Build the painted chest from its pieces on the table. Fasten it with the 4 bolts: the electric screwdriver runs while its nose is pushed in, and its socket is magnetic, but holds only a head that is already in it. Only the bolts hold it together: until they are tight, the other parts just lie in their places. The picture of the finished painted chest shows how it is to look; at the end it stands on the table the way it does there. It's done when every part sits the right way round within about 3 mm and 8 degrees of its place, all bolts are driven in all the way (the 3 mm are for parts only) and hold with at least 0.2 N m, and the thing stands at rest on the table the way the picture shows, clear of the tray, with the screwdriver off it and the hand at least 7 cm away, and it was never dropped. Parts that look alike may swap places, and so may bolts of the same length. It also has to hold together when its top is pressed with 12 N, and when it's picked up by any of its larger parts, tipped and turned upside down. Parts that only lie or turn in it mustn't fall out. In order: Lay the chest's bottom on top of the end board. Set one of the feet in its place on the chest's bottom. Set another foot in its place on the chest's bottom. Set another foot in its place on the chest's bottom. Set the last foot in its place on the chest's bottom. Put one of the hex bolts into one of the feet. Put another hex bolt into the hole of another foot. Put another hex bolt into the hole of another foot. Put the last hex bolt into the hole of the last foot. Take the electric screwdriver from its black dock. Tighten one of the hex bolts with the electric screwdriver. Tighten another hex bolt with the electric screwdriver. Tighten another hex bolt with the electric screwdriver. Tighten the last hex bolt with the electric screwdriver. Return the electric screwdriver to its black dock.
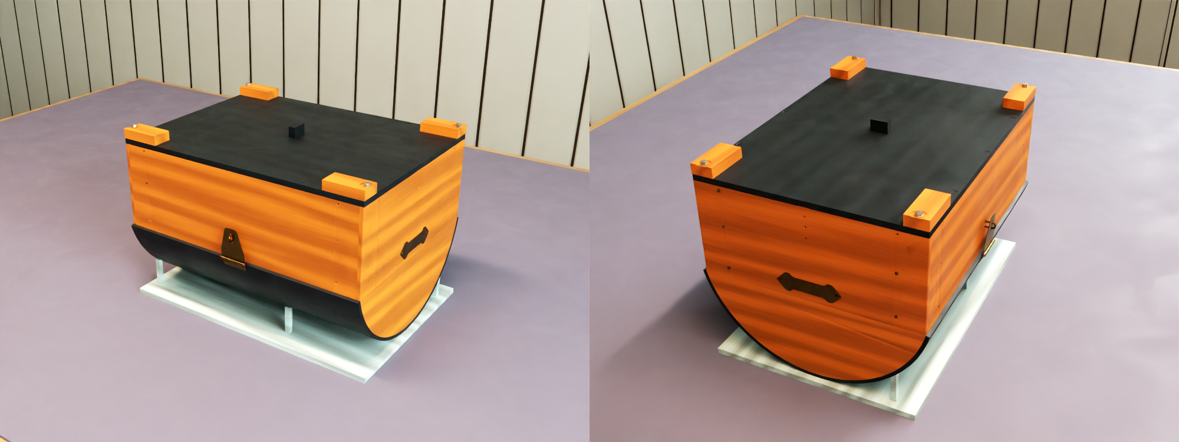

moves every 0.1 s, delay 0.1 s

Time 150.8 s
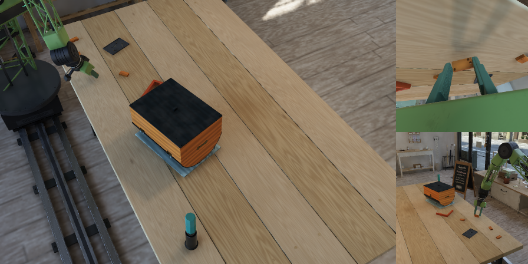C551 R374837614525586545413500550043e318681625

R500501499512500493500
R501504499510500494500
R500505501506500496500
R499507501503500499500
R500506502
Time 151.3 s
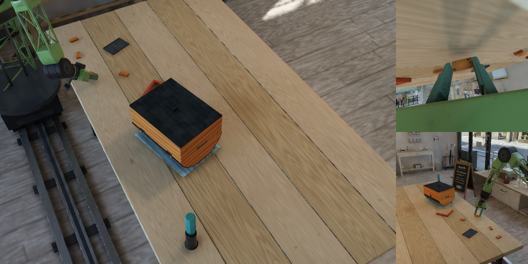C551 R374838613535572560413500550043e316690615

R500503500
hold
hold
hold
hold
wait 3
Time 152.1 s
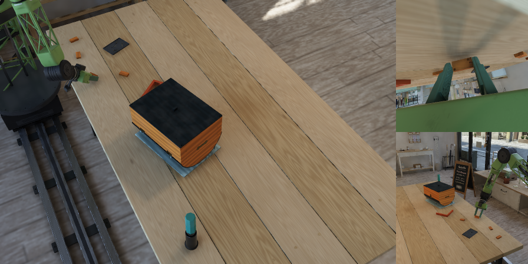C551 R374839614534571561413500550043e317691614

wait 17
R500501500
R501502500
R501504500
R500504500
R500504500
R500504500
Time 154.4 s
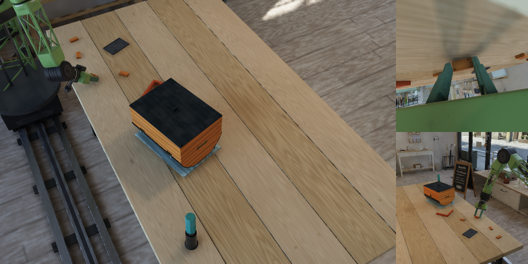C551 R374841614534571561413500549043e317692614

R500504500
hold
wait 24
R500501500
R500501500500500500515
R500500500500500500513
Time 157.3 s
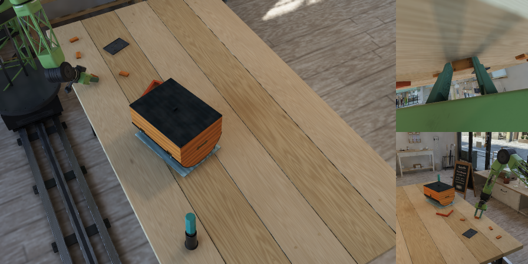C551 R374842614535571561413500549043e317693614

hold
hold
hold
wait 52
R500498500
R500493500
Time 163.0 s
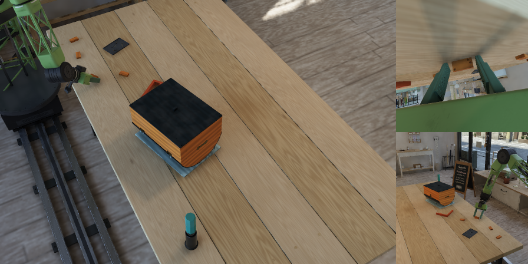C551 R374841614535571561413500549056e317693614

R500489500500497500500
R499488501500493500500
R498490501500488500500
R497492502500484500500
R496494501500481500500
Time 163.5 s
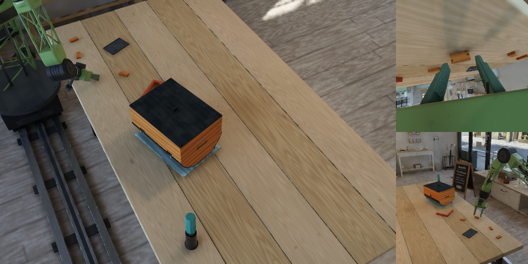C551 R373836614527571565408500538056e317691615

R495495502500481500500
R495495502500481500500
R496495502500480500500
R496496501500480500500
R496496501500481500500
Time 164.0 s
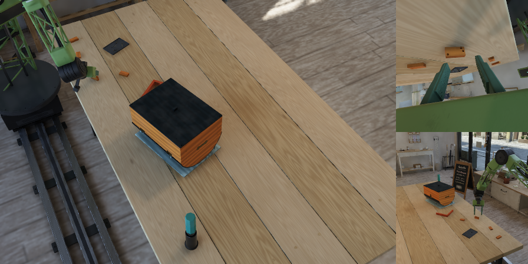C551 R371833615502571570400500503056e322694618

R496495500500481500500
R496495500500480500500
R496495500500480500500
R497495500500481500500
R496495500499481501500
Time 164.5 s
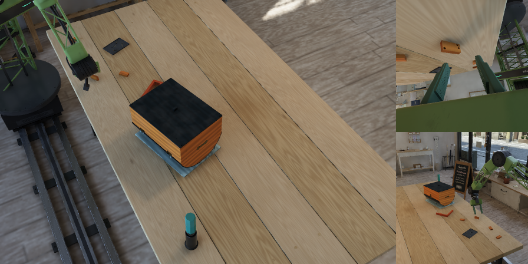C551 R369831614478571567405500468056e329696622

R497496500499480501500
R497497500500480500500
R497497500500481500500
R496496499500481500500
R497496500500480501500
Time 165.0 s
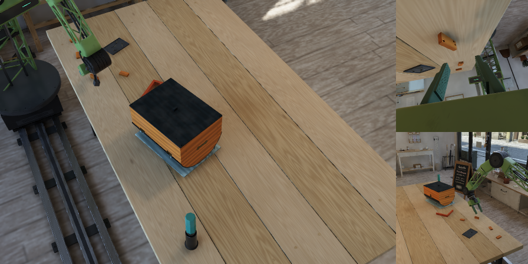C551 R367828614456572554422500437056e335697628

R498497500500480501500
R499498500500481500500
R499497500500481500500
R500498501499480500500
R500499501499480500500
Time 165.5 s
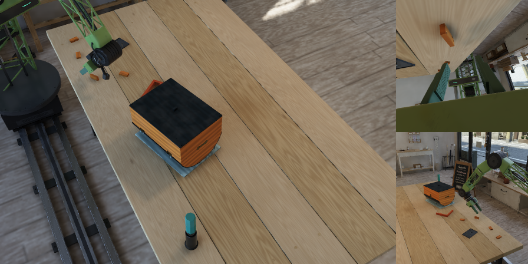C551 R366827613439571535449500414056e341697636

R500499501500480500500
R501500499500481500500
R502500500499481500500
R501500499499480500500
R501501500500480500500
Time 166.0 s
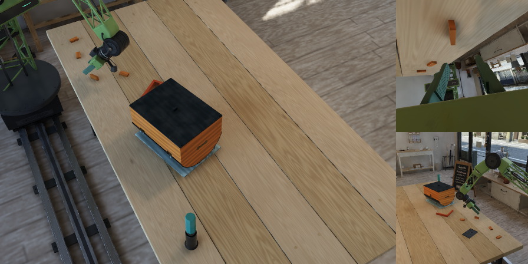C551 R367827613431571511483499401056e346695645

R501502499500481500500
R502502499500481500500
R502502500499480500500
R502502500499480500500
R503502500500481500500
